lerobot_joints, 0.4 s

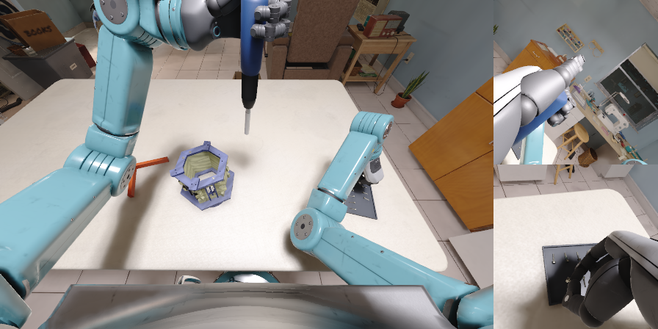R joints 40 -19 28 104 -58 -115 103, 459 -364 47, 36 -1 -93, -78 -55 -30, 0, tips 18 40 106, 20 53 107, 7 45 63. L joints 68 13 -27 101 110 -71 61, 400 -39 461, -78 -63 0, -63 77 6, 0, tips 67 -94 80, 22 -47 81, 5 -45 80. Torso joints 243. Base. Head 0 55. Camera 167 0 526, 57 0 -82, 0 -100 0
{"right_j1.pos": 39.5, "right_j2.pos": -18.5, "right_j3.pos": 27.9, "right_j4.pos": 104.4, "right_j5.pos": -57.5, "right_j6.pos": -114.7, "right_j7.pos": 103.3, "right_grip.pos": 0, "right_thumb_x.pos": 18.0, "right_thumb_y.pos": 40.4, "right_thumb_z.pos": 105.6, "right_index_x.pos": 19.5, "right_index_y.pos": 53.1, "right_index_z.pos": 107.2, "right_middle_x.pos": 6.8, "right_middle_y.pos": 45.4, "right_middle_z.pos": 63.1, "left_j1.pos": 68.1, "left_j2.pos": 12.5, "left_j3.pos": -26.6, "left_j4.pos": 101.3, "left_j5.pos": 110.4, "left_j6.pos": -70.6, "left_j7.pos": 61.0, "left_grip.pos": 0, "left_thumb_x.pos": 66.9, "left_thumb_y.pos": -94.1, "left_thumb_z.pos": 79.9, "left_index_x.pos": 21.6, "left_index_y.pos": -47.5, "left_index_z.pos": 81.4, "left_middle_x.pos": 4.9, "left_middle_y.pos": -44.8, "left_middle_z.pos": 79.9, "t1.pos": 243.2, "forward.pos": 0.0, "left.pos": 0.0, "turn_left.pos": 0.0, "pan.pos": 0.1, "tilt.pos": 55.1}

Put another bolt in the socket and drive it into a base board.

{"right_j1.pos": 39.7, "right_j2.pos": -17.4, "right_j3.pos": 27.4, "right_j4.pos": 104.2, "right_j5.pos": -55.9, "right_j6.pos": -114.8, "right_j7.pos": 103.5, "right_grip.pos": 0, "right_thumb_x.pos": 18.1, "right_thumb_y.pos": 42.8, "right_thumb_z.pos": 104.1, "right_index_x.pos": 20.0, "right_index_y.pos": 50.1, "right_index_z.pos": 105.3, "right_middle_x.pos": 6.8, "right_middle_y.pos": 45.2, "right_middle_z.pos": 63.9, "left_j1.pos": 68.5, "left_j2.pos": 12.1, "left_j3.pos": -27.1, "left_j4.pos": 101.2, "left_j5.pos": 109.9, "left_j6.pos": -70.3, "left_j7.pos": 61.1, "left_grip.pos": 0, "left_thumb_x.pos": 63.4, "left_thumb_y.pos": -96.1, "left_thumb_z.pos": 80.1, "left_index_x.pos": 21.8, "left_index_y.pos": -47.2, "left_index_z.pos": 75.9, "left_middle_x.pos": 4.9, "left_middle_y.pos": -44.7, "left_middle_z.pos": 74.8, "t1.pos": 243.6, "forward.pos": 0.0, "left.pos": 0.0, "turn_left.pos": 0.0, "pan.pos": 0.1, "tilt.pos": 55.1}
